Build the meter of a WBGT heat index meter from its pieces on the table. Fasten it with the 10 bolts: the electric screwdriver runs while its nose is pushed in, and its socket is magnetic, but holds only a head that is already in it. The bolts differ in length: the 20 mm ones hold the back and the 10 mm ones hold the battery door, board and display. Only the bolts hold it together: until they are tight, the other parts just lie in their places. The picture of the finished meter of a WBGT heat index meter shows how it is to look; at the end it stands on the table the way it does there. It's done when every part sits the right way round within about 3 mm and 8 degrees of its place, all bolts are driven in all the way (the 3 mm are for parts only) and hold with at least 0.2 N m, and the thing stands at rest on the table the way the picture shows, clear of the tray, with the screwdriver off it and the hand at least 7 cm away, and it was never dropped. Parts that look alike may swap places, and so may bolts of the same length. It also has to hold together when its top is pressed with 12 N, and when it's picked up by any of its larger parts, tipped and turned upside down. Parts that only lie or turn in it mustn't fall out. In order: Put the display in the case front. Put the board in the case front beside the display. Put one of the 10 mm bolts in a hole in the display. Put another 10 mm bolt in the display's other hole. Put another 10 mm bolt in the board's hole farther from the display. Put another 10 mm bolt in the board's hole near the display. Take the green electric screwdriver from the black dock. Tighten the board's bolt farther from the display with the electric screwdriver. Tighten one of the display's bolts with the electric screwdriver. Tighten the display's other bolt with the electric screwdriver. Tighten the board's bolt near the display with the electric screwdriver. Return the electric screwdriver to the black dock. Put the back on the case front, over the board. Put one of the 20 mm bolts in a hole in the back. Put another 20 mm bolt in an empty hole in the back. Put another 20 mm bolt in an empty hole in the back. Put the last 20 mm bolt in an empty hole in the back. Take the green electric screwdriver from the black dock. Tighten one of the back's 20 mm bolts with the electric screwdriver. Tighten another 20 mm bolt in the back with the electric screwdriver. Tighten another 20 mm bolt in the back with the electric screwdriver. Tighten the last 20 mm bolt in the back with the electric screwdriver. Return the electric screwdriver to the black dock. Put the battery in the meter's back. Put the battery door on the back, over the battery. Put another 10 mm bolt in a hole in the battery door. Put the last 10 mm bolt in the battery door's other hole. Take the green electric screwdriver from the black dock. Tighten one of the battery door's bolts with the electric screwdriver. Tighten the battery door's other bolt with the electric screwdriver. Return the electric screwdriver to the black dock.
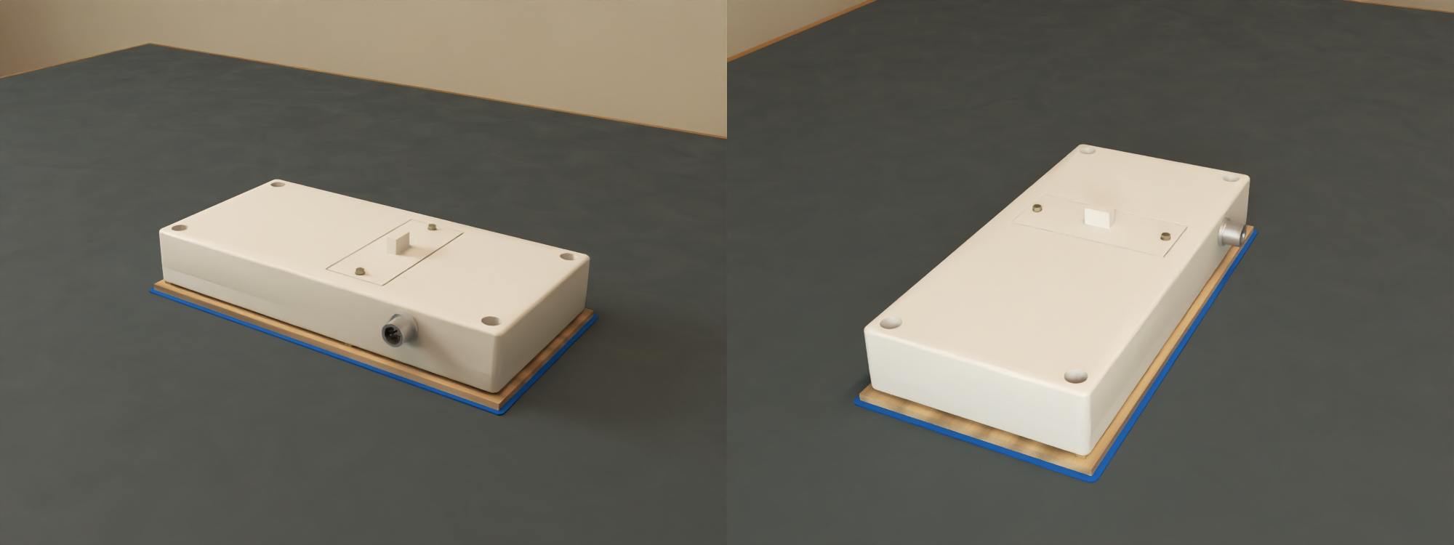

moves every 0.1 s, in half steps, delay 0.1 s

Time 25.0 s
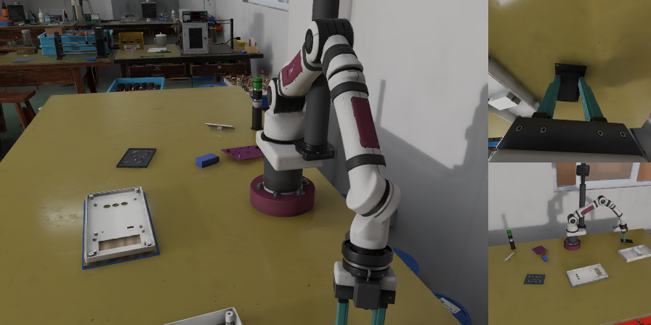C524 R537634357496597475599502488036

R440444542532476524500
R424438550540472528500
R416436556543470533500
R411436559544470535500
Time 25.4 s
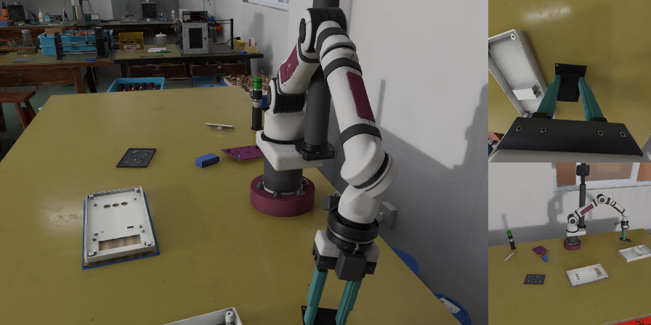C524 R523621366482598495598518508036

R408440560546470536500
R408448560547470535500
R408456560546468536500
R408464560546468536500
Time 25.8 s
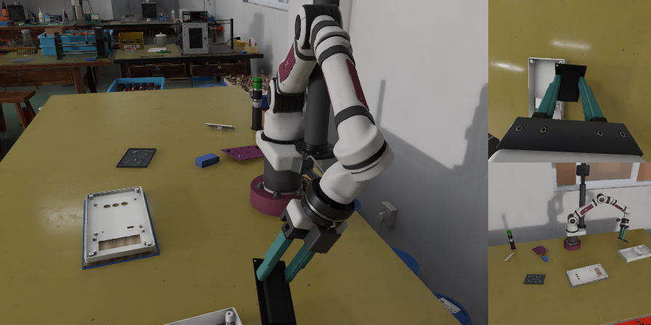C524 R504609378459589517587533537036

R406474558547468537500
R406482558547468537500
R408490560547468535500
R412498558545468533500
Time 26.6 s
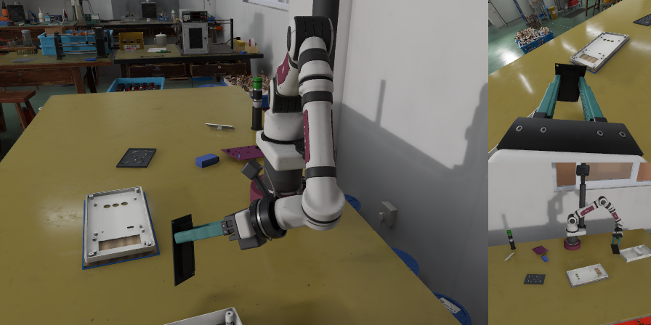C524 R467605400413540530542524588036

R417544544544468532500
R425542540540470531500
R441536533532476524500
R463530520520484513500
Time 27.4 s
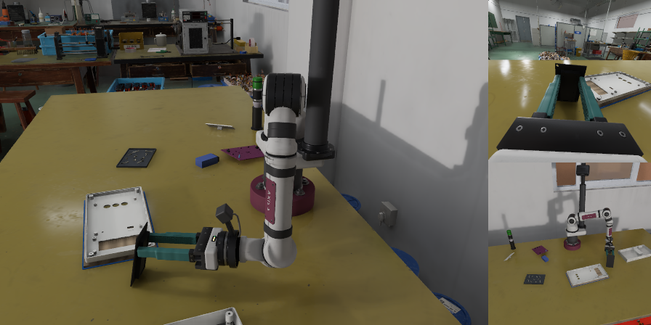C524 R447618410401506513513497599036

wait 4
R500502500500500500514
R500502500500500500506
hold
hold
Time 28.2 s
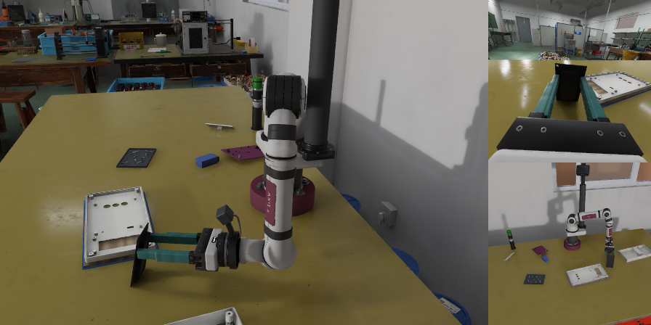C524 R447618410401505513513497599048

hold
hold
hold
R504500498
R510502498500500497500
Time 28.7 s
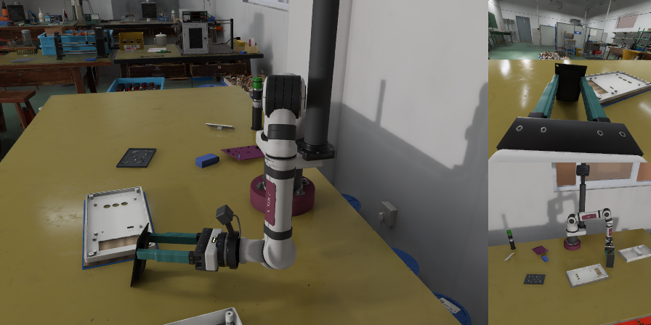C524 R447618410401506513513497599042

R521508498500500494500
R532514497500500492500
R539518495498500487500
R541522494498500482500
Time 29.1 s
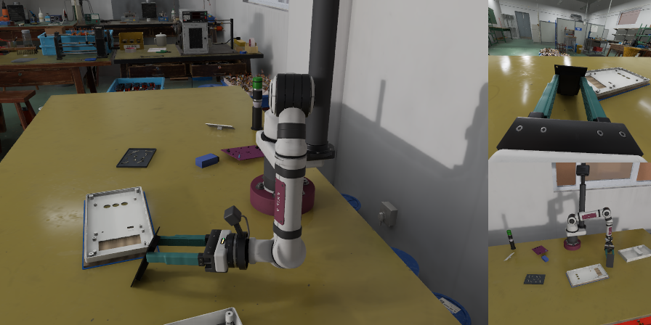C524 R453620409401510513513497599042

R542526495498500479500
R542530495496500478500
R541532494496500478500
R537534495498500482500
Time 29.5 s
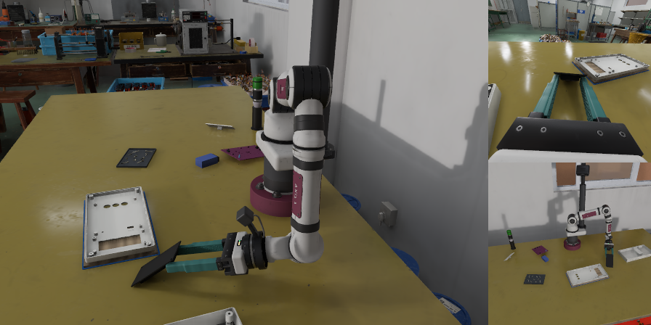C524 R461626408404524512512497599042

R534536496498500487500
R528536496500502492500
R522532496
R520524496
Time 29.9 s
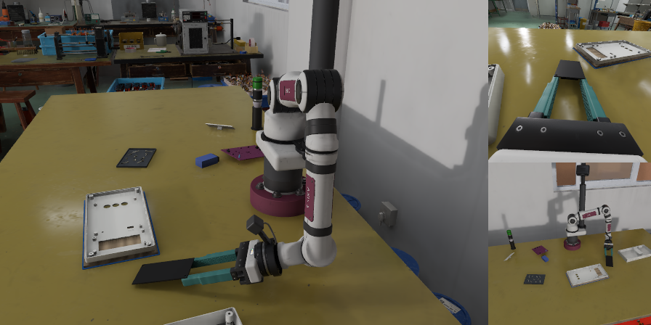C524 R468634407406532513512497599042

R521512498
R520504499
R517502499
R513500498
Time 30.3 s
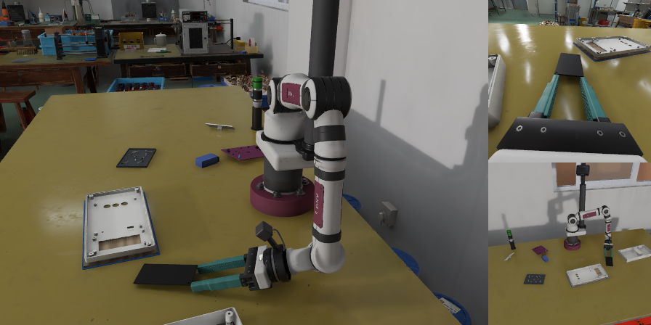C524 R472636407406532513512497599042

hold
hold
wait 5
R500496500
R501490501500500500505
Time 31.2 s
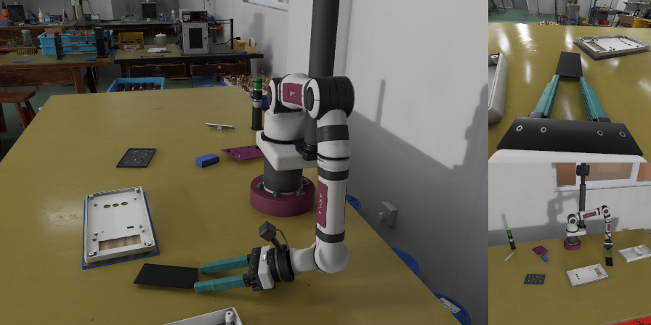C524 R473636406406533513512497599042

R501486501497504500500
R497484503492510500504
R492480506480526504500
R488478510471542506509
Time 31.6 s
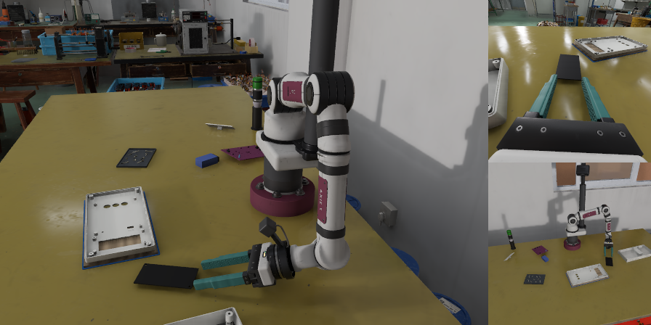C524 R473633407407533515515500599049

R485478511462554506500
R484478512456560506508
R484478512454564506500
R486480512454566506500
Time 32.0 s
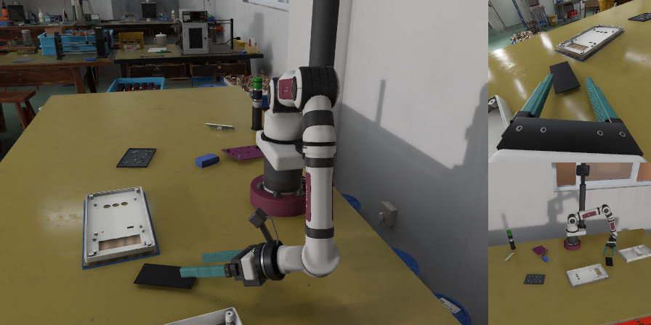C524 R470628410415537538548525584066

R488482510454564506500
R489486509454562506500
R490488508454564506500
R490492505455564508504
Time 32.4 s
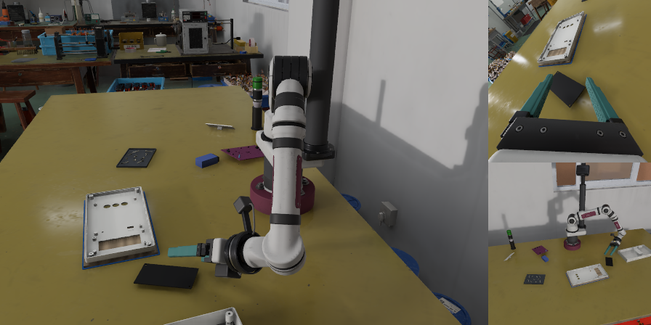C524 R467625414437551558577549541066

R489494503455564508500
R489496503454564506500
R489498501454564506500
R487500499454564506500
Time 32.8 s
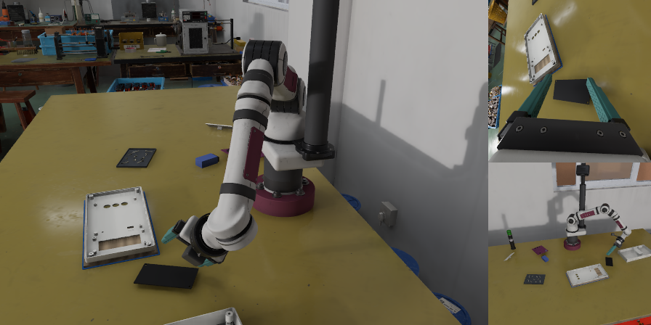C524 R466624417463569562580557484070

R489502498454564506500
R488502495454562506500
R487504494454564506503
R484506494452564505500
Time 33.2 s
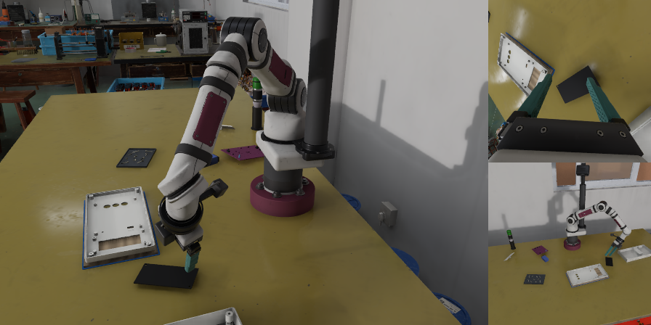C524 R465625417483585550562549439070

R483508492452564505500
R484508491454562506494
R484506491458558505500
R483504492463550505500
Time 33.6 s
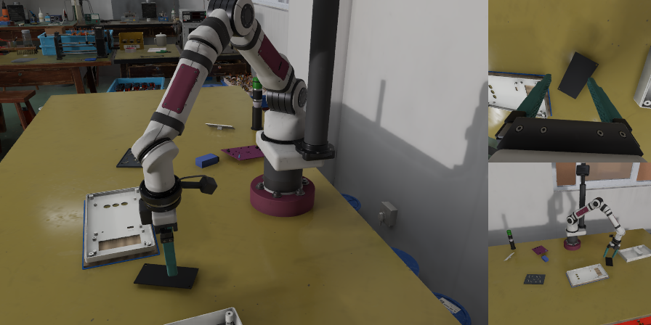C524 R463628415497598519518520404072

R486502495475534504500
R491500498486520503500
R497500497494508500500
R500500500
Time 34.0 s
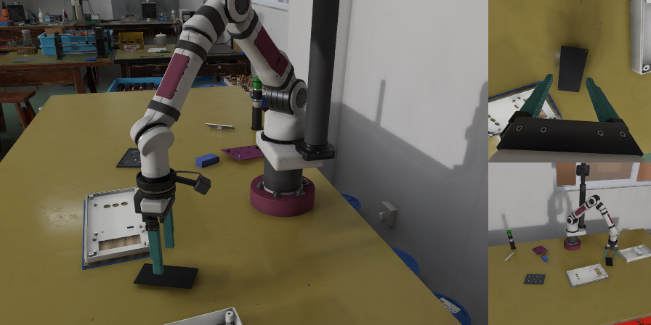C524 R461629413497600500491500400067

hold
hold
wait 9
R500502500
R501512499
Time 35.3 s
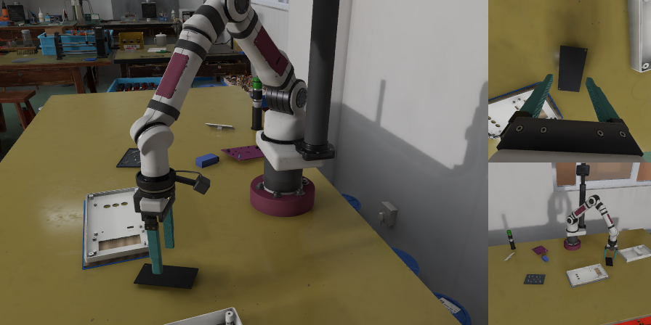C524 R461629413497600500491500400067

R504526498500502500500
R506538497
R506544497499504501500
R503536497
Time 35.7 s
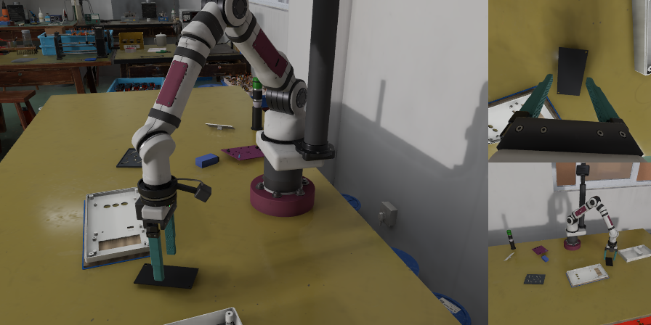C524 R461634413498600500490500401067

R501524499
R500510497
hold
hold
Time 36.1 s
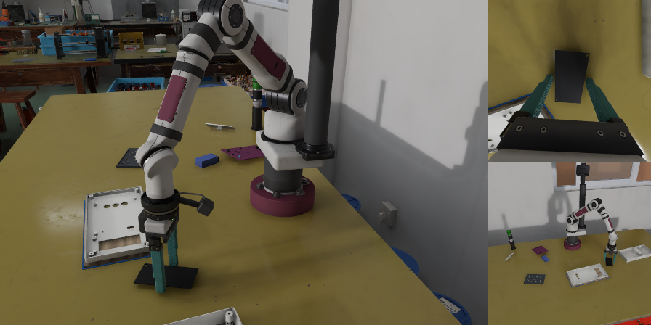C524 R462639412497600500488499401067

R500500500500500500460
R500500500500500500460
R500500500500500500460
R500500500500500500490
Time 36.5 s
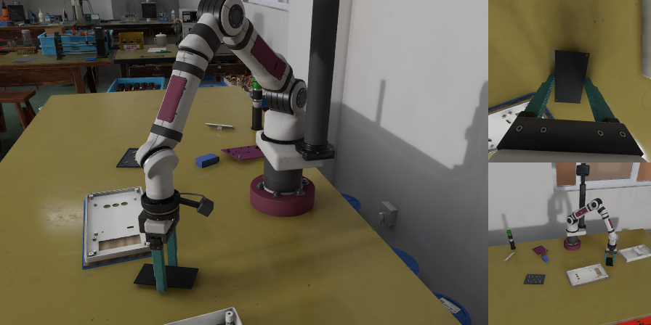C524 R462639412497600500488499401058

R500500500500500500490
R500500500500500500490
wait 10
R500496500
R500490500
R497482503500498500500
R495474506
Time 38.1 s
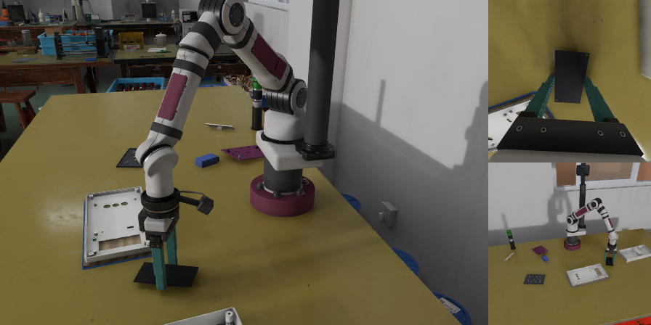C524 R462638412497600499488499401058

R484468515501492499500
R466462531503484497500
R448460548504478498500
R435464560504472498500
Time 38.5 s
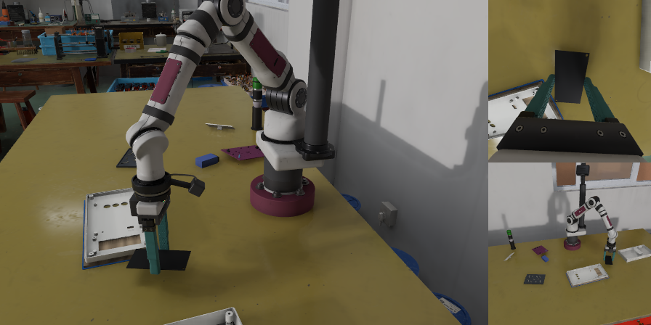C524 R457631417498600500497500400058

R428474567506468500500
R424488574507466498500
R426502573507466498500
R432514565506468500500
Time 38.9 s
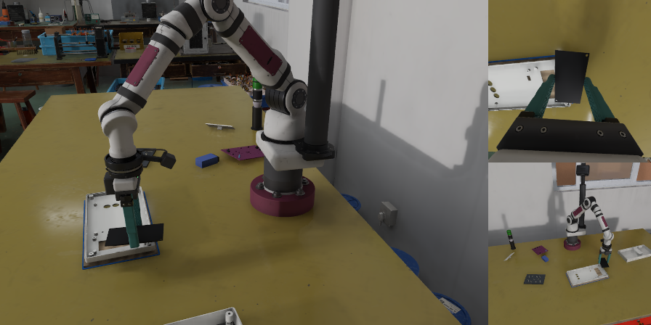C524 R441626431500600502519502402058

R446518551504476501500
R466514531503486500500
R484506515503492500500
hold
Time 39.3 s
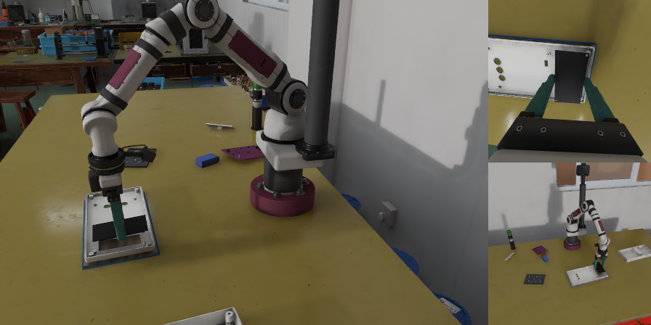C524 R432629440500600505534504406058

hold
hold
hold
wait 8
R500506500
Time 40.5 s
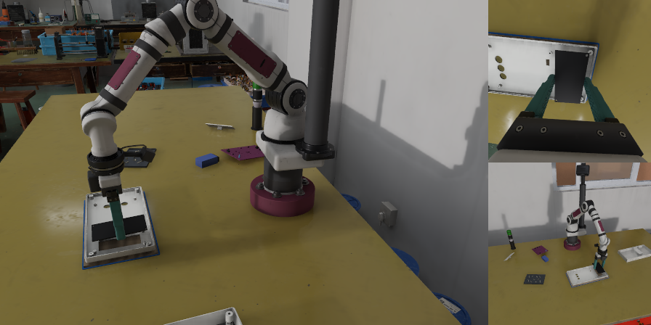C524 R431629440500600505534505406058

R499516501
R497524503
R497530503
R497526503
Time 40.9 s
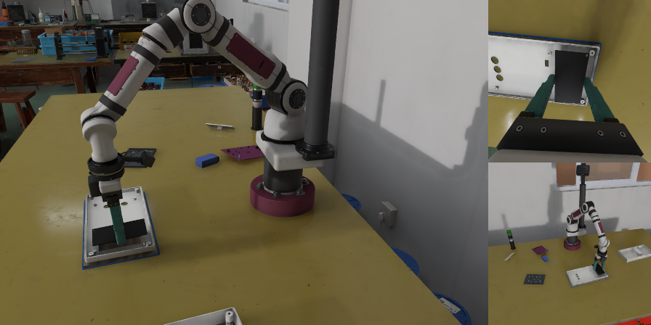C524 R431633441500600505534505406058

R499516501
R499506501
hold
R499502499
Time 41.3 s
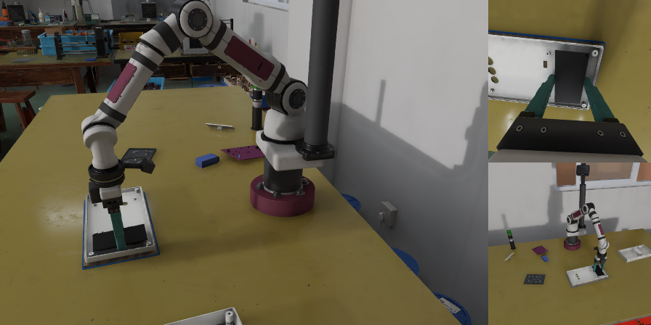C524 R431636441500600505534505406058

R498502496
R498502496
R498502496500500500500
R498504496497500500500
R498504496494500503500
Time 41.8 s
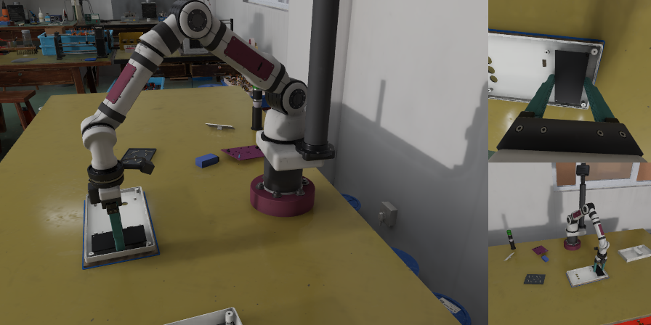C524 R430636440500600505534505406058

R497506497493500502500
R497506497493500502500
R499506499493500502500
R499506499494500503500
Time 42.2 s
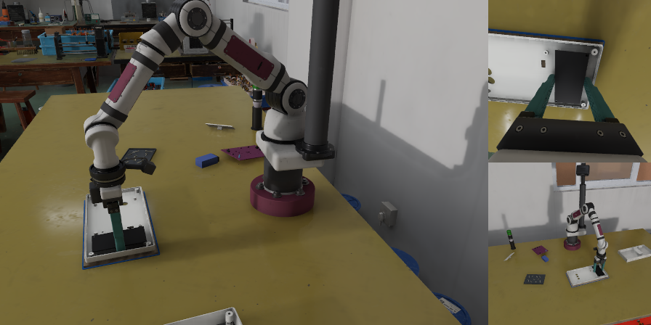C524 R430637440499600501534501406058

R499506499
R499506499
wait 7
R500504500
R500504500500500500514
R500502500500500500508
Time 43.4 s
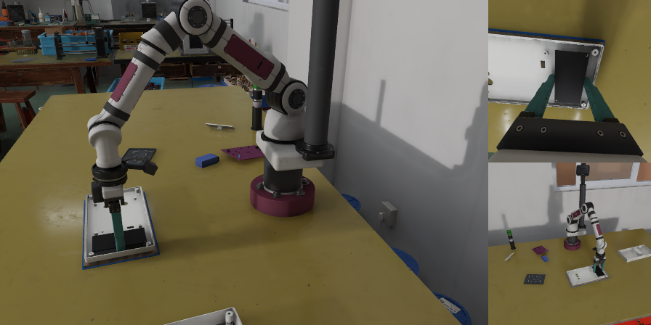C524 R430637440497600499534500406058

hold
hold
R500498500
R500490500
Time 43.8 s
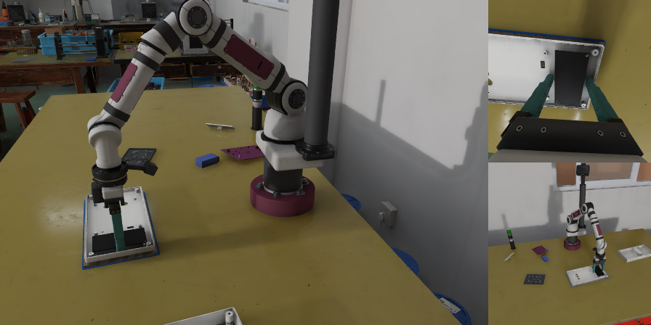C524 R430637440497600499534500406066

R500478500
R500460500
R499452499
R500462500
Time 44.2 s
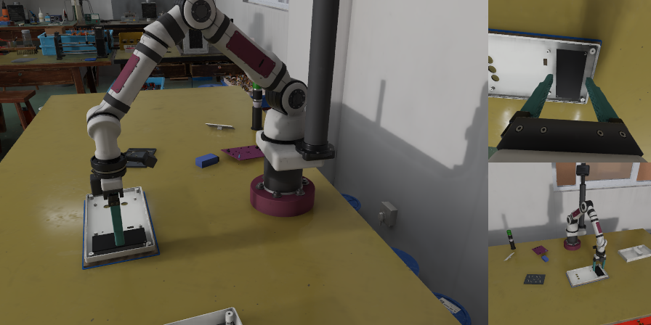C524 R430631440497600499534500406066

R500478500
R500490500
hold
hold
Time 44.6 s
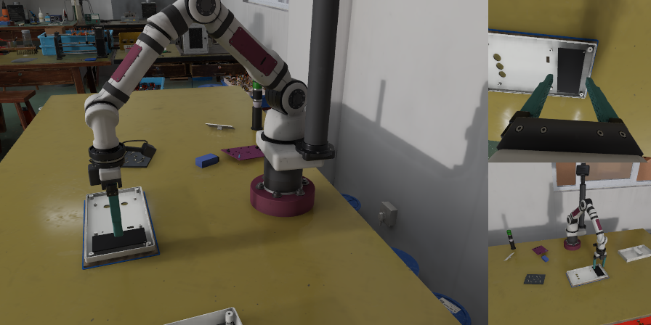C524 R430627440497600499534500406066

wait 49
R501500501
R503500508
R507500520499498501503
R515500549499496504500
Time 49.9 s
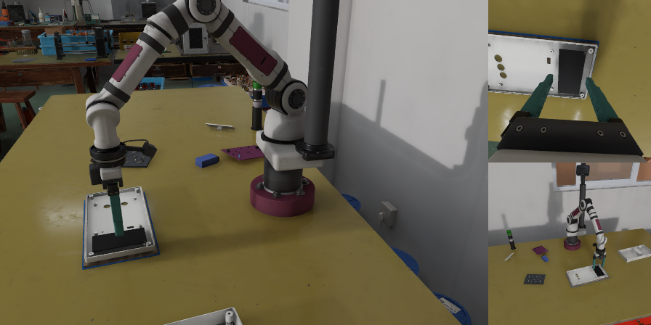C524 R431627441497600499534500406066

R522500577497494506500
R527500595496494507495
R530500603496494507494
R531500609499494507500
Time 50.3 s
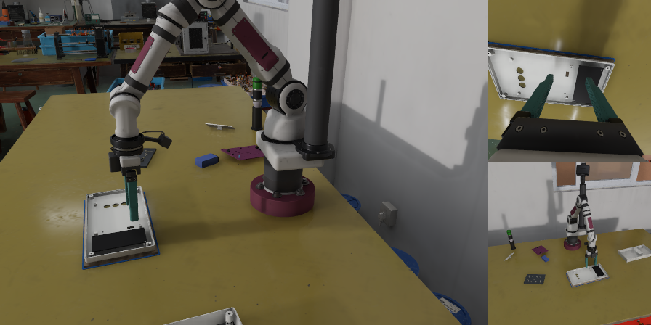C524 R435627457493600495538498408063

R532500610500492506500
R535502610499492504500
R538502610499494504500
R538500607500494506500
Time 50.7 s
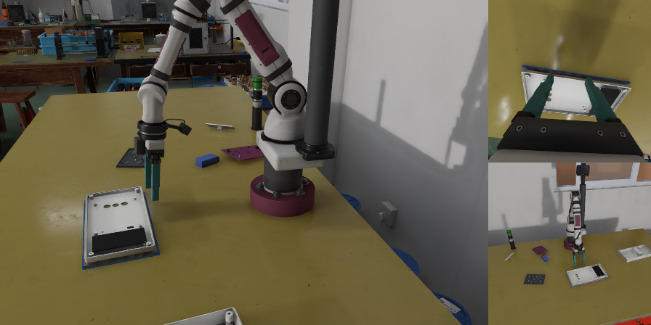C524 R442627479488599492543497410063

R540500604500494506500
R544502603500496506500
R549502601500496506500
R551502598500494506500
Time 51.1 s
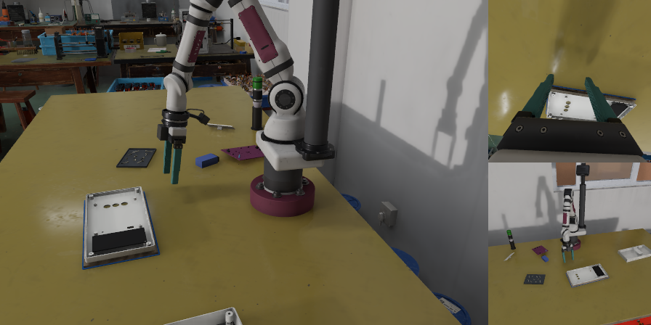C524 R450627500484598489546498411063

R553502597500494503500
R557502598500494503500
R563502598500496503500
R567504596502496504500
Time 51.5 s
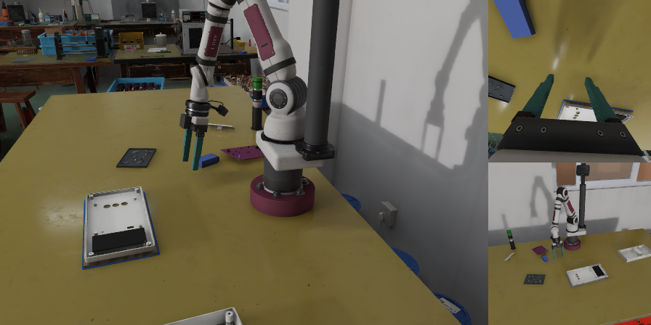C524 R460627520480597486550497414063

R569504593502494504500
R571504592500494503500
R572502590500494503500
R576502588500494503500
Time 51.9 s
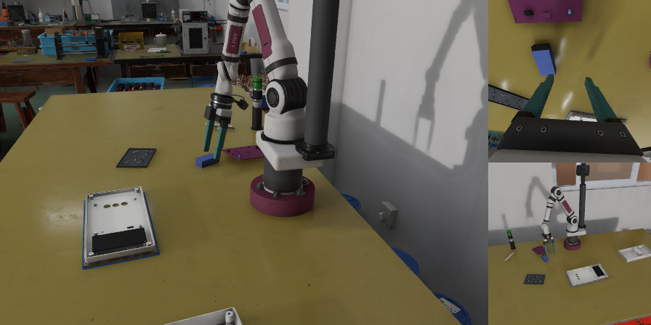C524 R474627539477596483554498416063

R579500586499494504500
R577500581499494504500
R579502577499494504500
R583502575499494504500
